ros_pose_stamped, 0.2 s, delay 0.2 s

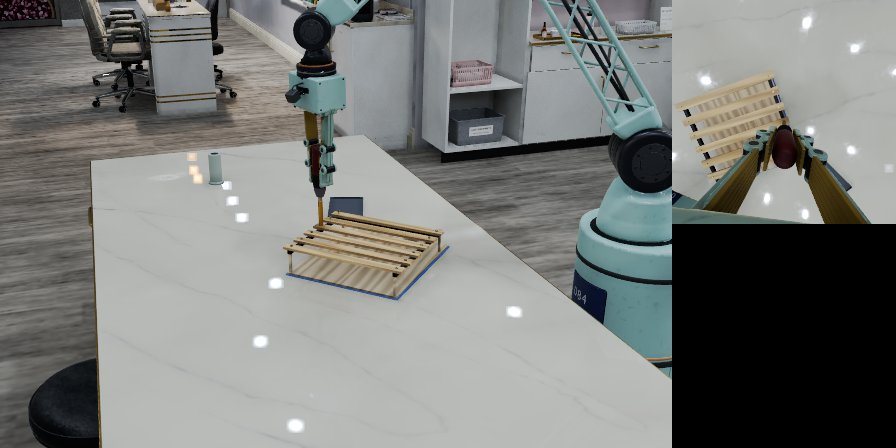R 674 -326 199, -2 -2 -100, 30 -95 1, 32. Base. Camera 1163 1365 786, -27 -88 -38, -95 30 -1
pose: {position: {x: 0.6745, y: -0.3261, z: 0.1994}, orientation: {x: 0.988, y: 0.151, z: -0.013, w: 0.006}}
gripper: {position: 0.0318}
base: {forward: 0.0000, left: 0.0000, turn_left: 0.000}

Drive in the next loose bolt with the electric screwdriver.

pose: {position: {x: 0.6742, y: -0.3255, z: 0.1960}, orientation: {x: 0.988, y: 0.150, z: -0.015, w: 0.007}}
gripper: {position: 0.0147}
